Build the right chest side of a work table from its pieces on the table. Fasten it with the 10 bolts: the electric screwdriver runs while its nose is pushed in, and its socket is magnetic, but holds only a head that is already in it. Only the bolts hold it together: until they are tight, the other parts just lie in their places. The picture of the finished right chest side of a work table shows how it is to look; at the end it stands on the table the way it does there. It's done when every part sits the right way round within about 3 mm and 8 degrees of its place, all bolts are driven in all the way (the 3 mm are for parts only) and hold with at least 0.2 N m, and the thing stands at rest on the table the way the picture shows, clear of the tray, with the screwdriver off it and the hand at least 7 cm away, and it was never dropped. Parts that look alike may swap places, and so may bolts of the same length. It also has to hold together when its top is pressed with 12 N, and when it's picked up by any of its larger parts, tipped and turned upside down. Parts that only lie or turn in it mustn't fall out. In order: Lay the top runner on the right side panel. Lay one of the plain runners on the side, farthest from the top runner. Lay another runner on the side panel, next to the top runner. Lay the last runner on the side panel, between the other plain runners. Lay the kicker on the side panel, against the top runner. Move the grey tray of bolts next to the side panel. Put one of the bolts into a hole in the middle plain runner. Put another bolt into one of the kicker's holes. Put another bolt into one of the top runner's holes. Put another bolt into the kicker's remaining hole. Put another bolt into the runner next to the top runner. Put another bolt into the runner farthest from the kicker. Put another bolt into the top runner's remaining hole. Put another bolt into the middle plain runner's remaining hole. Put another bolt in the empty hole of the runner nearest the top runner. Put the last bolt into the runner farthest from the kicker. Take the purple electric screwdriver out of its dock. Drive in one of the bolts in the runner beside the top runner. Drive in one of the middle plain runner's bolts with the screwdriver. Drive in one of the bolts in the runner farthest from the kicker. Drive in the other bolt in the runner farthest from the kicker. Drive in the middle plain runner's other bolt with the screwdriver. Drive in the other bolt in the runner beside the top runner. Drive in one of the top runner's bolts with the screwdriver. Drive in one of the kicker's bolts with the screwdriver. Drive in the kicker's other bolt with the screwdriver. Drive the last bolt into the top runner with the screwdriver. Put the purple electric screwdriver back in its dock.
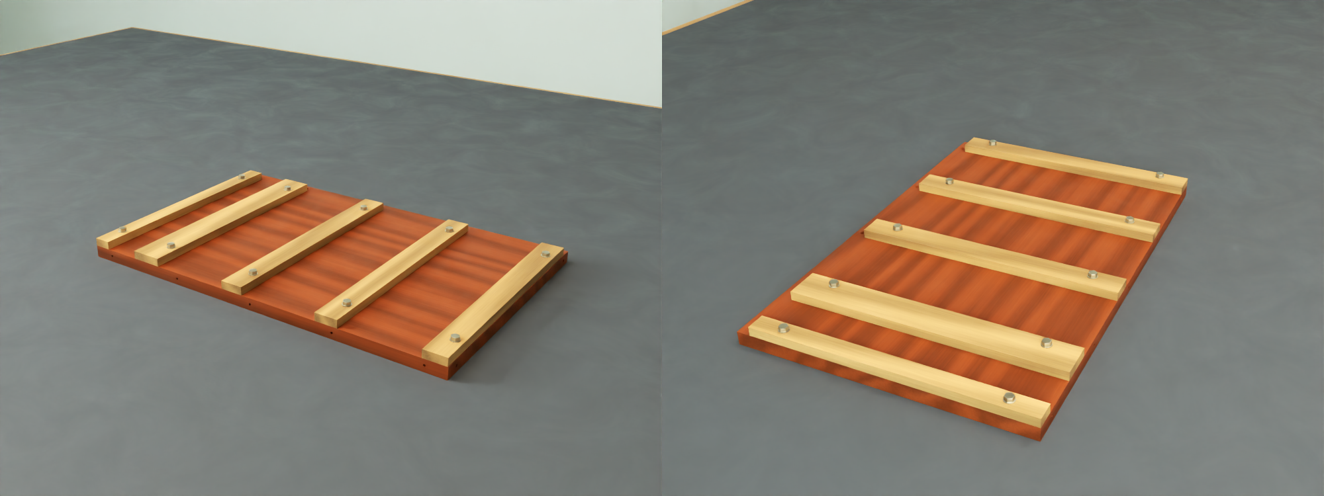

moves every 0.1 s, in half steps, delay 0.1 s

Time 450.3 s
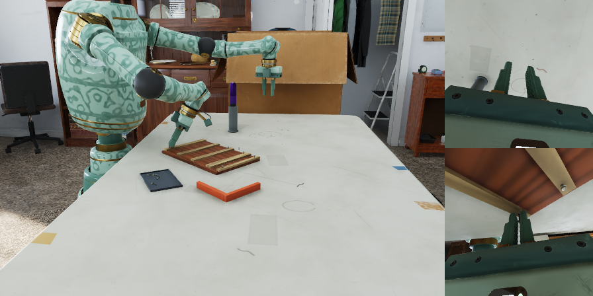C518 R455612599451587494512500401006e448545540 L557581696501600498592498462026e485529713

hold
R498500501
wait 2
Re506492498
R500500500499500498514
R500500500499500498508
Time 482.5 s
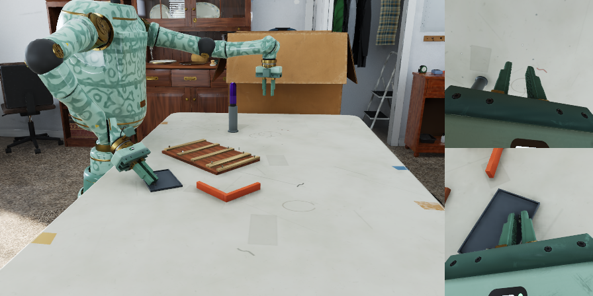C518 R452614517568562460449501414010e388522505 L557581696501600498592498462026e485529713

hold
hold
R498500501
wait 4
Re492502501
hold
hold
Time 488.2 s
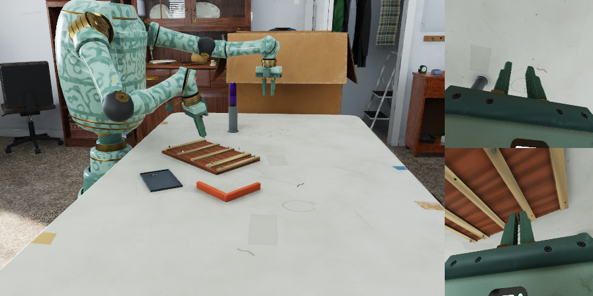C518 R485602598529595513459500591006e425561534 L557581696501600498592498462026e484529712

R532508552507544474500
R522522539504534479500
R510534520501518487500
R500532506500506494500
R498518501
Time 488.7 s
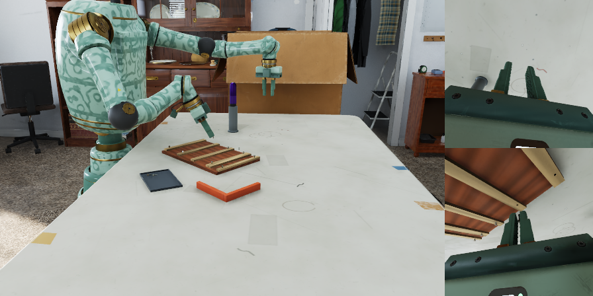C518 R491607608547588505488500599006e425570547 L557581696501600498592498462026e484529713

hold
hold
hold
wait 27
R500506500
R501516497
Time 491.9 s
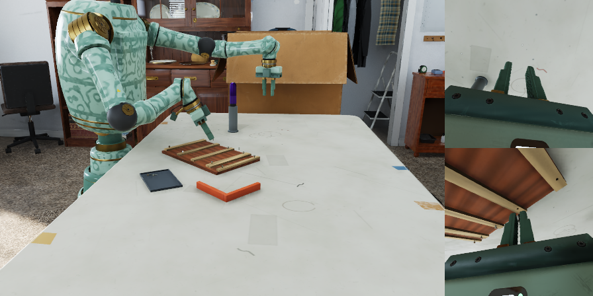C518 R491608608548588505488500599006e424571547 L557581696501600498592498462026e484529713

R501516497
R502510499
R500506500
R500504500
R500504500
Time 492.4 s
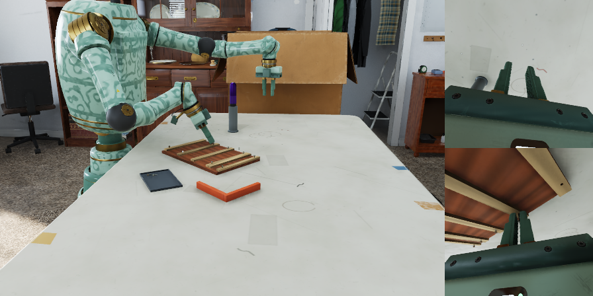C518 R492612608548588505488500599006e423571547 L557581696501600498592498462026e484529713

R500504500
hold
R500502500
hold
hold
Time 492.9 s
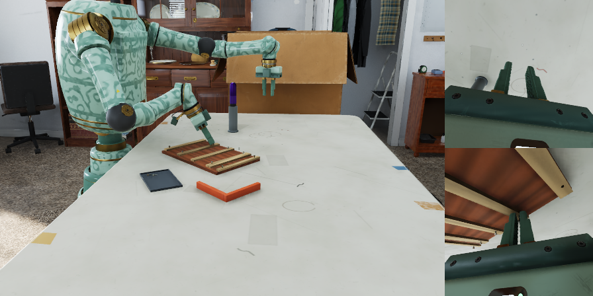C518 R492613608548588505488500599006e423571547 L557581696501600498592498462026e484529713

Re474524521
R500498500500500500514
R498500501499500498508
R500498500499500498500
hold
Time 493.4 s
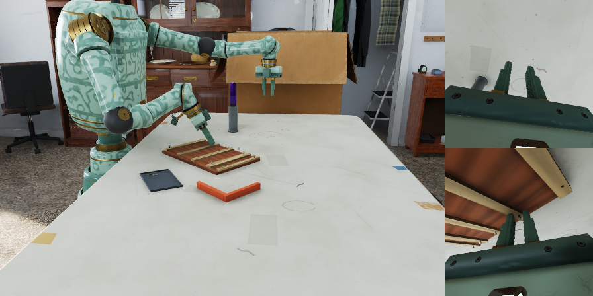C518 R492613608548588506488500599014e420574550 L557581696501600498592498462026e485529713

hold
hold
hold
hold
hold
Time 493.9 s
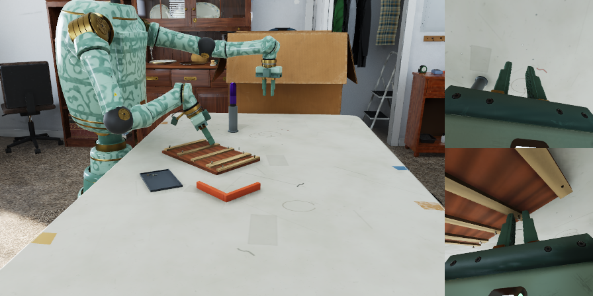C518 R492612608548588506488500599014e420574550 L557581696501600498592498462026e485529713

hold
Re487510512
hold
hold
hold
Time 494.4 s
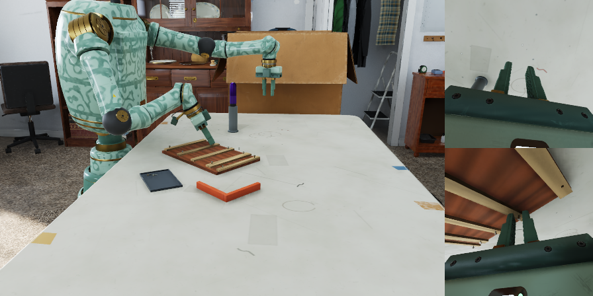C518 R492612608548588506488500599014e419576552 L557581696501600498592498462026e484529713

hold
hold
hold
hold
hold
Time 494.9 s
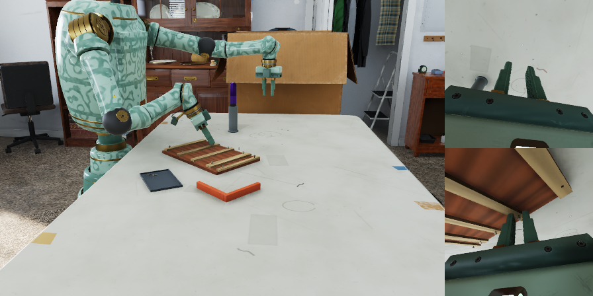C518 R492612608548587506488500599014e419576552 L557581696501600498592498462026e484529713

hold
hold
hold
hold
hold
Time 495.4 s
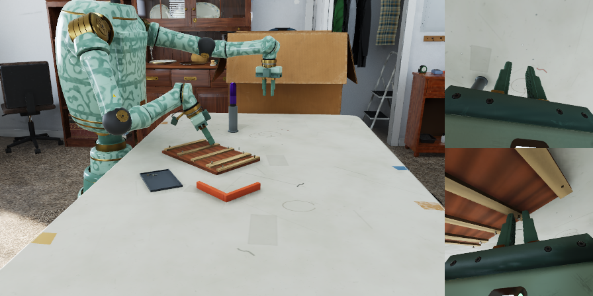C518 R492612608548587506488500599014e419576552 L557581696501600498592498462026e484529713

hold
hold
hold
hold
hold
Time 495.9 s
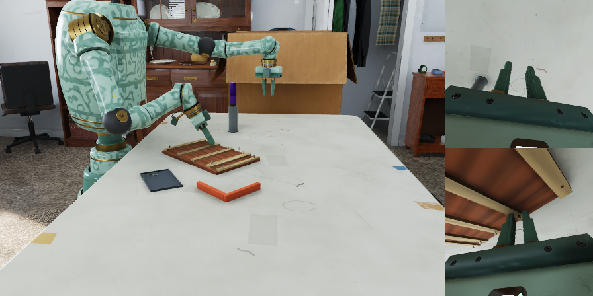C518 R492612608548587506488500599014e419576552 L557581696501600498592498462026e484529713

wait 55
R494484491501506502500
R488464481500512506500
R478462466499524513500
R468474453498536522500
R460488445501544528500
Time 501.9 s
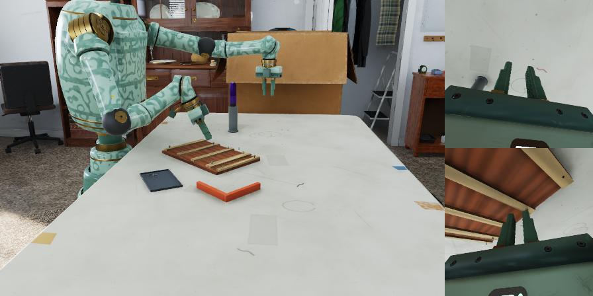C518 R488606603542591500501500600014e418576552 L557581696501600498592498462026e484529713

R455498443503548529496
R454502441505548528500e481512512
R455504443507548527500e494494479
R455504443509548527500e508468434
R454502441511550528500e511446405
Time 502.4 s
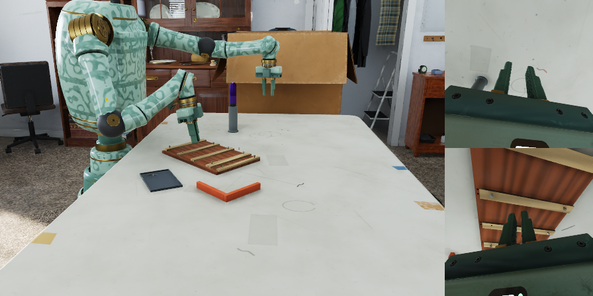C518 R476606588516598493543499590010e414578554 L557581696501600498592498462026e485529713

R456500440515550526500e497446408
R457500442519550525500
R457500446520548522500
R459498447521548520500
R459498447523548519500e441476457
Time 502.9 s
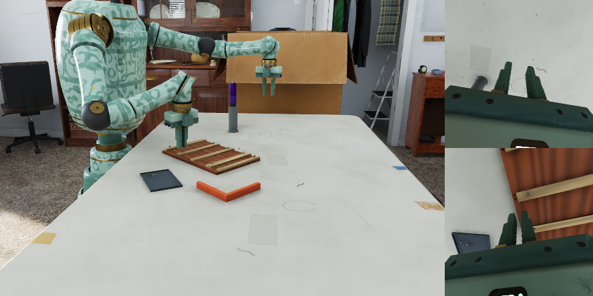C518 R465605574494600507579500562010e410567533 L557581696501600498592498462026e484529713

R459498447524548516500
R462498449527548513500
R464498450526548511500e425480479
R465498452527548508500
R467498451528548504500e419490498
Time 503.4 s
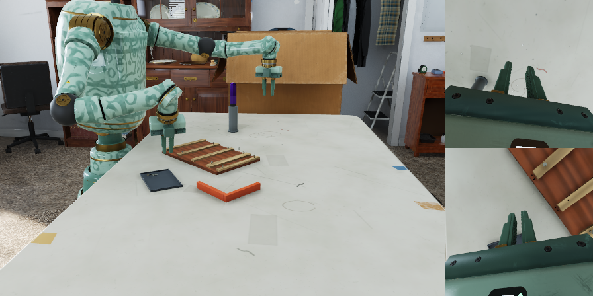C518 R455604560492593535598501521010e391560524 L557581696501600498592498462026e485529713

R466498449527546502500
R467498451527546502500e422500521
R469498450527548498500
R470498447528548495500
R473496444527546493500
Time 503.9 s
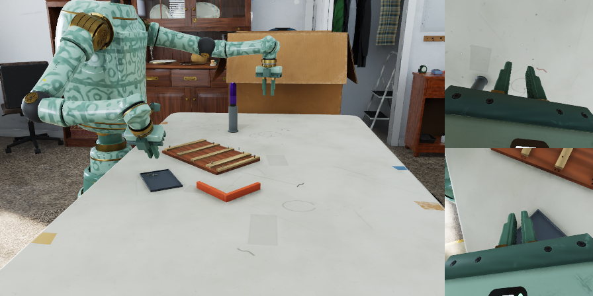C518 R446603547514581558597501476010e370559528 L557581696501600498592498462026e484529713

R475496443524546490500e449514544
R476500445521546489500
R474506452521542489500
R482520466516528491500
R491534484507514495500e501524530
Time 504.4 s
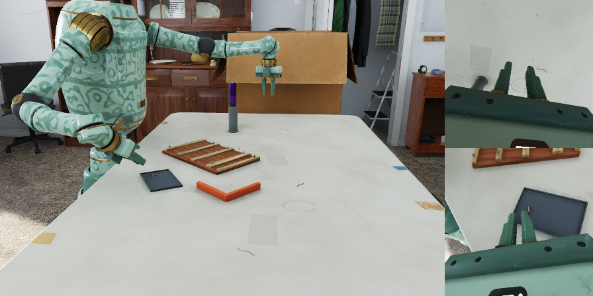C518 R440604532546564562579502439010e356562539 L557581696501600498592498462026e484529713

R498528494501506497500
hold
hold
hold
hold
hold
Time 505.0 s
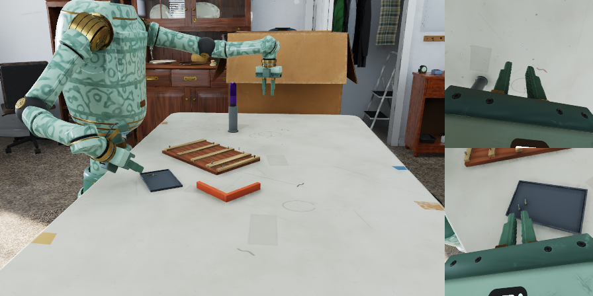C518 R439608530549562561577501436010e357565543 L557581696501600498592498462026e485529713

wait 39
R502502504
R511510517500498500500
R522514528502494499500
R523514530502494499500
R519514525500494500500
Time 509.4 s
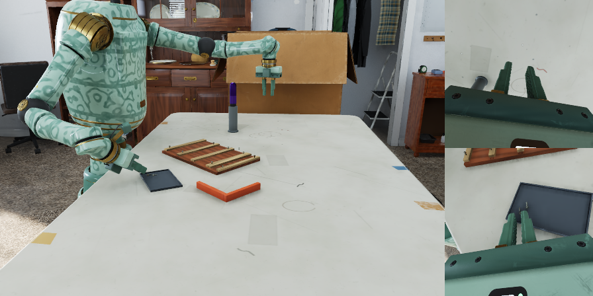C518 R442610534548562562578502438010e358567544 L557581696501600498592498462026e485529713

R510512515
R505510507
R501508502
R498506501
R498504501
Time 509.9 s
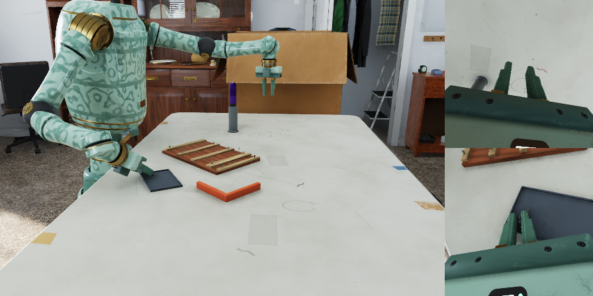C518 R445613537546562563580502440010e361569545 L557581696501600498592498462026e485529713

R500504500500500500490
hold
hold
hold
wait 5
Re469408409
